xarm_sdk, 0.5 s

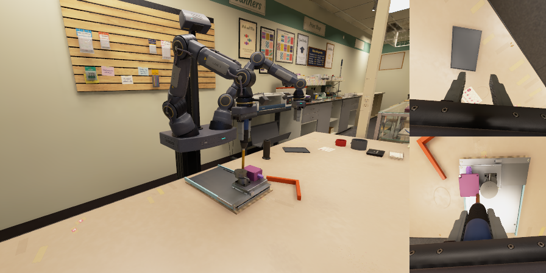R 515 -136 982, 0 0 -100, 11 -99 0, 31. L 397 517 963, 0 0 -100, -71 71 0, 40. Base. Camera 997 -693 1163, -78 58 -24, 60 80 -4
right.set_servo_cartesian([514.6, -136.0, 981.7, -179.9, 0.0, 6.3])
right.set_gripper_position(243)
left.set_servo_cartesian([396.9, 516.5, 963.4, -179.9, -0.3, -135.0])
left.set_gripper_position(310)
base.move(0.0, 0.0, 0.0)

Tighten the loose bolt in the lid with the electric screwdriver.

right.set_servo_cartesian([514.4, -136.2, 976.6, -179.8, -0.1, 6.3])
right.set_gripper_position(170)
left.set_servo_cartesian([397.2, 516.5, 963.3, -180.0, -0.3, -135.0])
base.move(-0.1, 0.1, 0.0)
